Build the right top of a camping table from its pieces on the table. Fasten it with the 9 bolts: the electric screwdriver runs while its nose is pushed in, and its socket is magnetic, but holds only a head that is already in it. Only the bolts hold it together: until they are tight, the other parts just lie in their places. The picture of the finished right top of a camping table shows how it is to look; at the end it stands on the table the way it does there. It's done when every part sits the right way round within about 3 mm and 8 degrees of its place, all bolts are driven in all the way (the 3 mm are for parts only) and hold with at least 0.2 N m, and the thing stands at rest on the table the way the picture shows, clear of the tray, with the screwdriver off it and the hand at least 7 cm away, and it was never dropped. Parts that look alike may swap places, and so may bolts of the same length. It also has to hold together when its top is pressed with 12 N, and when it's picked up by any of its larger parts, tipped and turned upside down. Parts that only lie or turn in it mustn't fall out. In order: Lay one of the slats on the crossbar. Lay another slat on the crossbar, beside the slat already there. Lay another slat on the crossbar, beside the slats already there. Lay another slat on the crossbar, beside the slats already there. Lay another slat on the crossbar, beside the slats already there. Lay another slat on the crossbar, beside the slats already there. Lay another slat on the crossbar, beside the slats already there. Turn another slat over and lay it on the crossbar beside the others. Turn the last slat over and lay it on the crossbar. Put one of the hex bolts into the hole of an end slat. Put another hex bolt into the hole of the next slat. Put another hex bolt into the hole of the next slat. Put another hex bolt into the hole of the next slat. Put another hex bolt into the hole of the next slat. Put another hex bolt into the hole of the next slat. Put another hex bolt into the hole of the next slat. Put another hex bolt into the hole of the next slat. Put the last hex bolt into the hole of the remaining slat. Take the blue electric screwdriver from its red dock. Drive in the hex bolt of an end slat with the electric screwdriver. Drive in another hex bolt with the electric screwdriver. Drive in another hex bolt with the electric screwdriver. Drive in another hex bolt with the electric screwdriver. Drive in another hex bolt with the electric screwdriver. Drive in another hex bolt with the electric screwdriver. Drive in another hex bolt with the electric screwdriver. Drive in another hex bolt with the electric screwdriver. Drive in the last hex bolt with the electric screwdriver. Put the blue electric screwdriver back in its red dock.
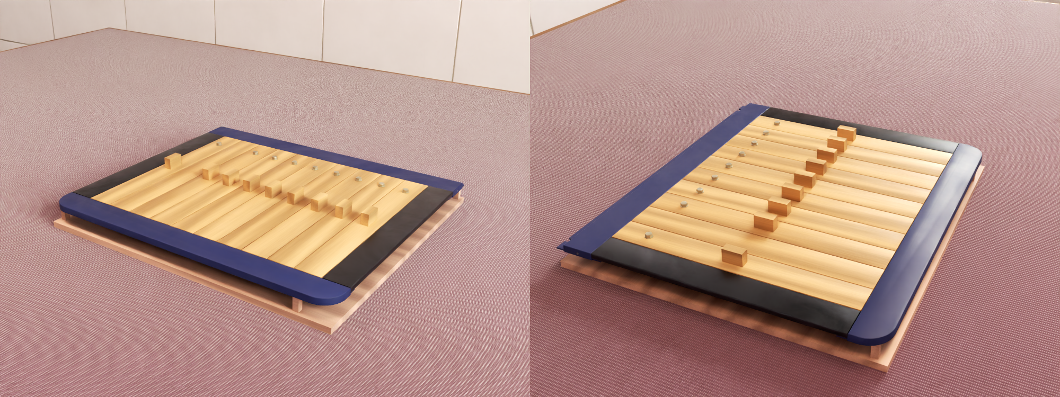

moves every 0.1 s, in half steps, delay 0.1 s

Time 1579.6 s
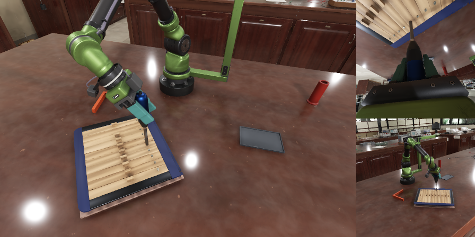C542 R482588354558582499502499600040e473509420

R500508500
hold
hold
R500508500
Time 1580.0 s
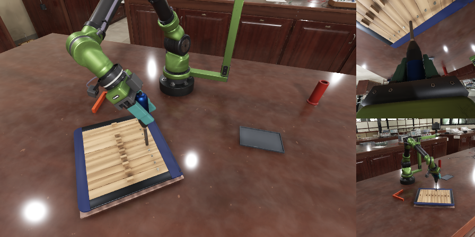C542 R482588354558582500502499600040e473509420

R500510500
hold
hold
hold
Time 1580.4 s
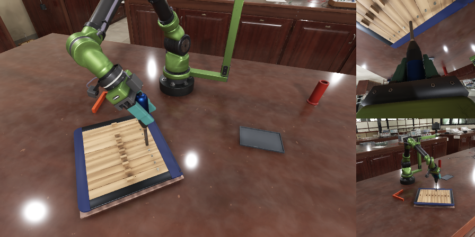C542 R482589354558582500502499600040e473509420

R500508500
hold
hold
hold
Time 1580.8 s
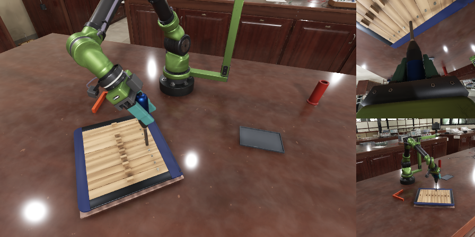C542 R482589354558582500502499600040e473509420

hold
hold
hold
hold
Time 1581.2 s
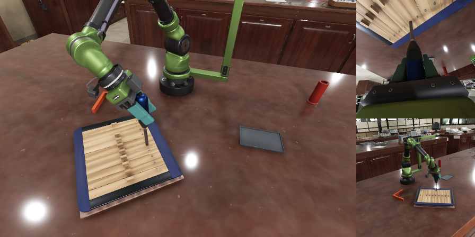C542 R482589354558582500502499600040e473509420

hold
hold
R500504500
R499500502500498500500
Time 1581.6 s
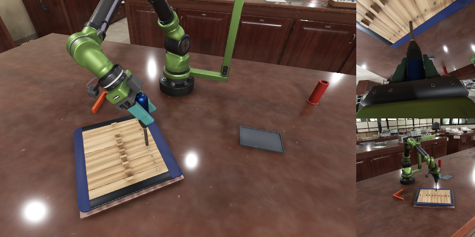C542 R482589354558582500502499600040e473509420

R499500502500496500500
R499500502500494500500
R499494502
R499484502500498500500
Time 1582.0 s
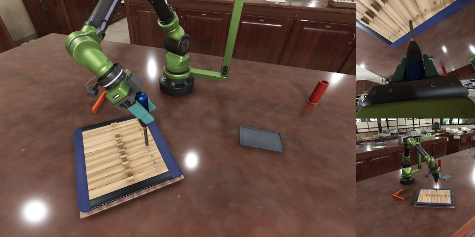C542 R482588354558582501499499600040e473509420

R500480500
hold
hold
hold
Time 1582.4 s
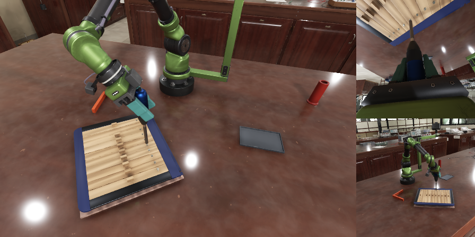C542 R482585354558582501499499600040e474508421

hold
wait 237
R501498496
R506496483
R510496472
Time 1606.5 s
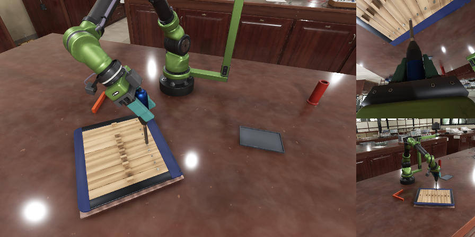C542 R482585353558582501499499600040e474508420

R512498468
R507500475
R503502486
R500504496
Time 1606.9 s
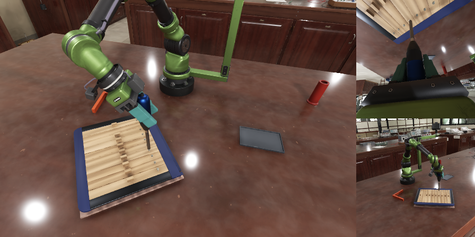C542 R484585348558582502498499600040e473511416

R500506500
R499508502
R499512502
R499512502
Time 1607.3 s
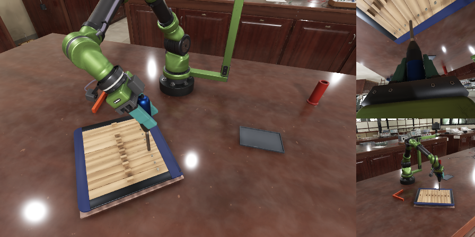C542 R484586347558582501499500600040e473511416

R499510502
R499506502
R505500504
R507498505
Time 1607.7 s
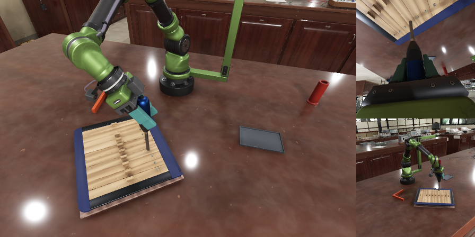C542 R484587348557582502499499600040e473511416

R506496502
R502496501
hold
hold
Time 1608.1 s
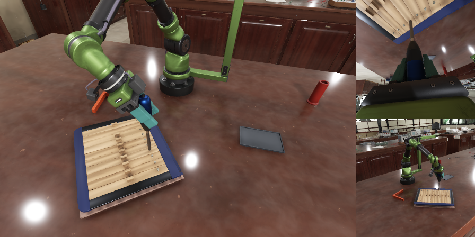C542 R484586348558582502498499600040e473511417

R500500500
R498504499
R498506499
R500508500
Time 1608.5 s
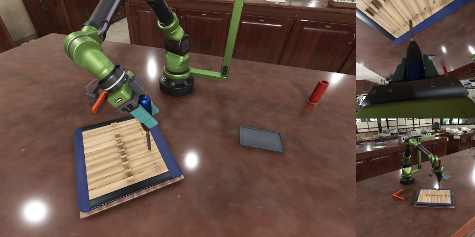C542 R484586348558582502499499600040e473511417

R500510500
R500510500
R500510500
R500510500
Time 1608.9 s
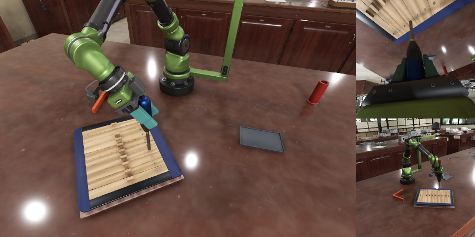C542 R484587348557582502499499600040e473511416

hold
hold
hold
R500508500
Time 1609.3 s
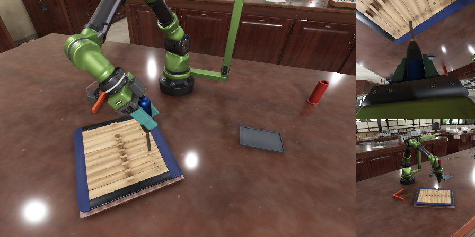C542 R484587348558582502499499600040e473511416

hold
hold
hold
R500508500
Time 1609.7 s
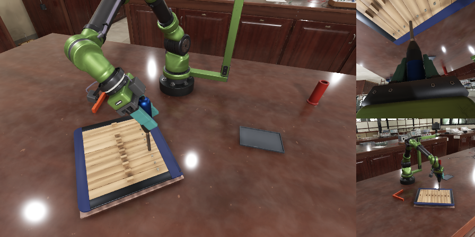C542 R484587348558582502499499600040e473511416

hold
hold
R500508500
hold
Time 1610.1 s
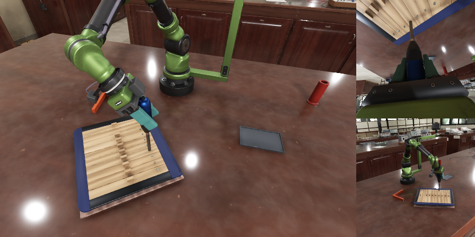C542 R484588348558582502499499600040e473512416

R500508500
hold
hold
hold
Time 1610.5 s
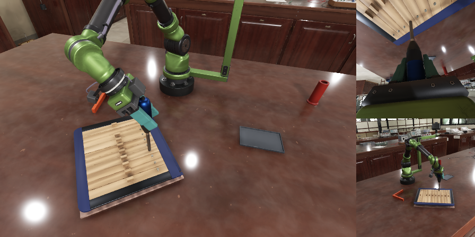C542 R484588348558582502499499600040e473512416

R500508500
hold
hold
R500508500
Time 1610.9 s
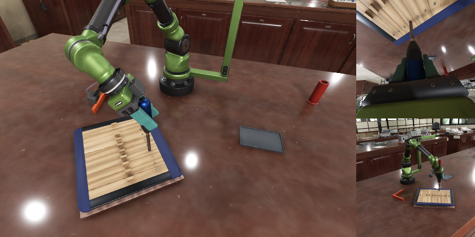C542 R484588348558582502499499600040e473512416

hold
hold
R500510500
hold
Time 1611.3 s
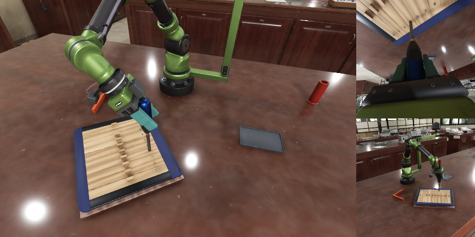C542 R484588348558582502499499600040e473512416

hold
hold
hold
R502508501
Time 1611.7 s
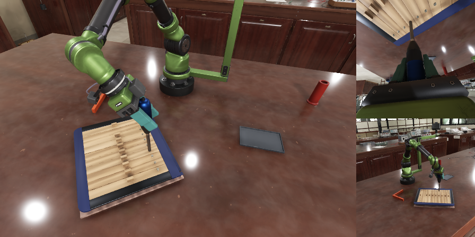C542 R484588348558582502499499600040e473512416

hold
hold
hold
hold
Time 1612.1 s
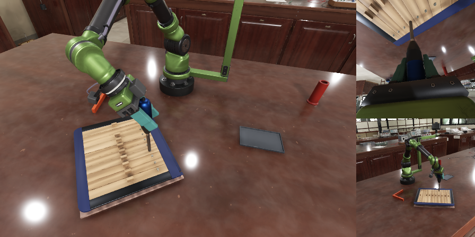C542 R484589348557582502498499600040e473512416

hold
hold
hold
hold
